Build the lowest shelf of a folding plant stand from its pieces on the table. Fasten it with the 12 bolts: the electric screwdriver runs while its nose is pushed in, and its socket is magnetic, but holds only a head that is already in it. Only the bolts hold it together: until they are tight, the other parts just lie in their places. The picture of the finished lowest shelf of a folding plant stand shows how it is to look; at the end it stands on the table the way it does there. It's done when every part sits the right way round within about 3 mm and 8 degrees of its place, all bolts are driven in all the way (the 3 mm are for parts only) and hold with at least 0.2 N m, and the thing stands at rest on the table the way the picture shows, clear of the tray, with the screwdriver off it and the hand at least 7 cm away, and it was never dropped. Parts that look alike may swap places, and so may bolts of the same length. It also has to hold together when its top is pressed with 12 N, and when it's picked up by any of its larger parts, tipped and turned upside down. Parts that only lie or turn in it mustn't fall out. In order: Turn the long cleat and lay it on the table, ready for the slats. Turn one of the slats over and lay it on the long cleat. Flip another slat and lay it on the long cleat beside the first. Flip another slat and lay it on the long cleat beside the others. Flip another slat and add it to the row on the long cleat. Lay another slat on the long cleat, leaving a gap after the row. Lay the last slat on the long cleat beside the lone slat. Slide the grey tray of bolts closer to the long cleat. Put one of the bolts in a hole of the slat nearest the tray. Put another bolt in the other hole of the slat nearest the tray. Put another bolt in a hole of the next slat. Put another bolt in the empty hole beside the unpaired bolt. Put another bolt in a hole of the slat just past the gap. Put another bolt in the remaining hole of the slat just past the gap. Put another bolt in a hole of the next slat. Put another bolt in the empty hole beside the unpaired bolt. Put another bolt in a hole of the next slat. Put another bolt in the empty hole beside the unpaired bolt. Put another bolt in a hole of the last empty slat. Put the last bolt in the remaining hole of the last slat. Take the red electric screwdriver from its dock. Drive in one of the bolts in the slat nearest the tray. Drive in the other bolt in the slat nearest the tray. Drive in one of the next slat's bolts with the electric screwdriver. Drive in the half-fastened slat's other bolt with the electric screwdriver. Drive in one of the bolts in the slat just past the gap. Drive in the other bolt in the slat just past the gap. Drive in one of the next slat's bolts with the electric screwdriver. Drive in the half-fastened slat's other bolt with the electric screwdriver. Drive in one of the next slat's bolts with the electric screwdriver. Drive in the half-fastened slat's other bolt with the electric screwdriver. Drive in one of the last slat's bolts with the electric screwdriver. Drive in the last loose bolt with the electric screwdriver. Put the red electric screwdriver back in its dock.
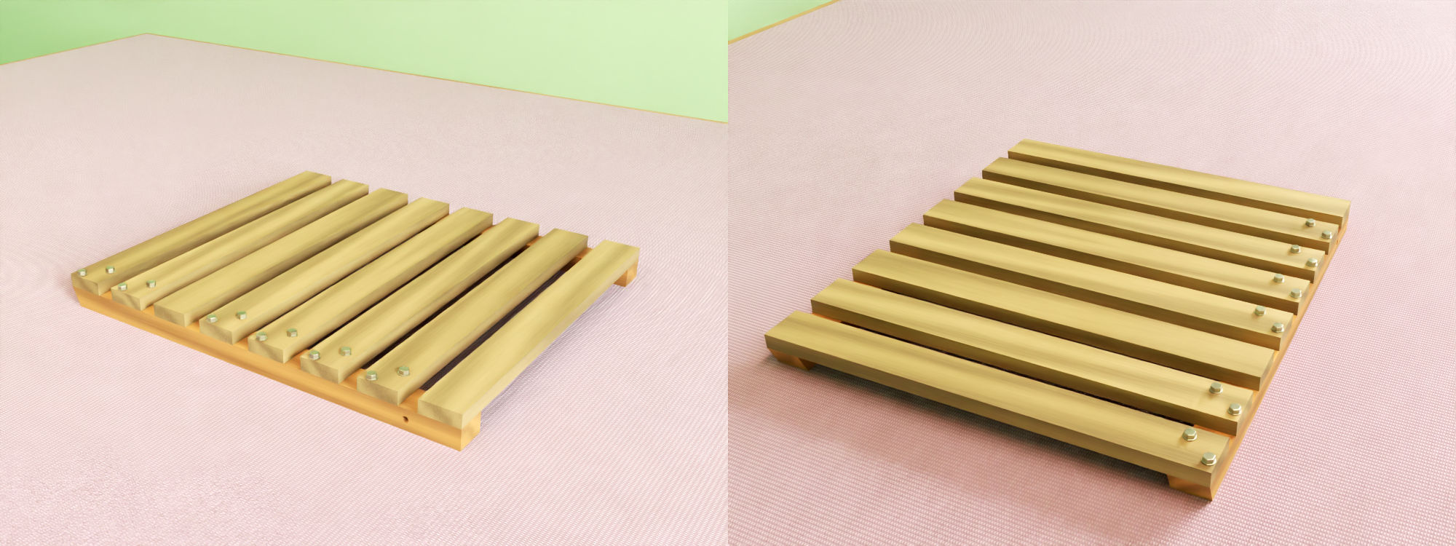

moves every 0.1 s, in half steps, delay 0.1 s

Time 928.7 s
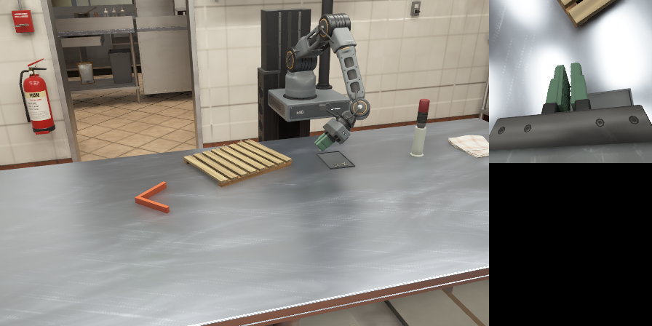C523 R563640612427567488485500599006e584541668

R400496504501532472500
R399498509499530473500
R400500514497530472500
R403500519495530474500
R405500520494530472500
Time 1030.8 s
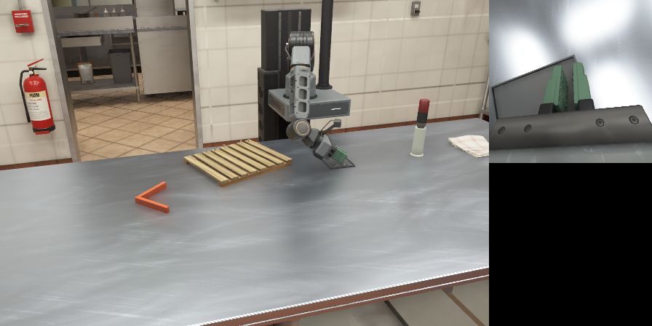C523 R590649606584554498497500400011e555555659

R509514498
R502512499500504500500
R500506500500510500500
R501502502500518500500
R501500504500524500500
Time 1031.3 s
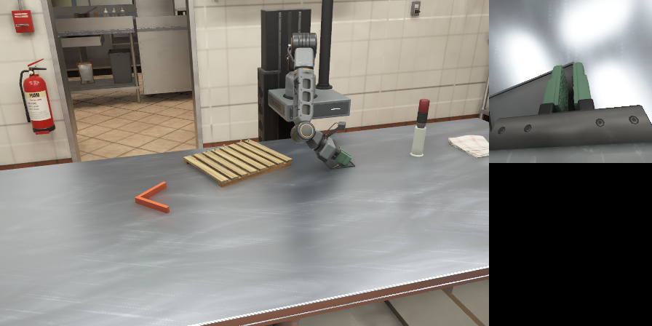C523 R593651605584554495494500400011e556556658

R501500504500526500500
R501500504500526500500
R501500504500524500500
R501500504500524500500
R501500502500520500500
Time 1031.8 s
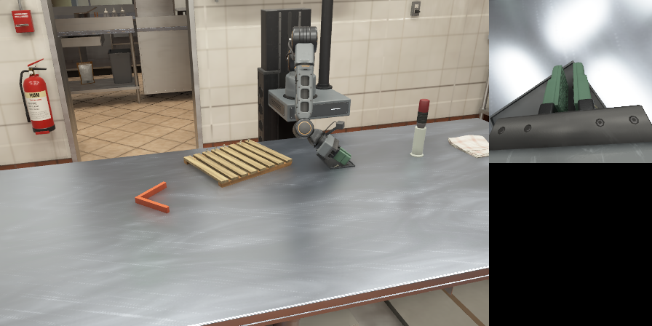C523 R593651607581554476472500404011e557551660

R501498502500512500500
R500494500500500500500
R499490498500490500500
R487490500500488500500
R475492504500492500500
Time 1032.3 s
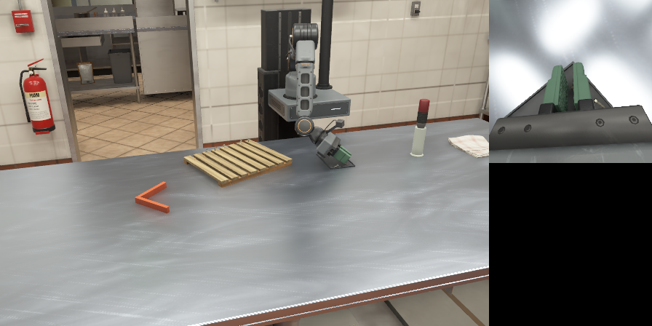C523 R594650607579554471466500406011e558549661

R463494511
R454498515
R455498517
R464496512
R479496506
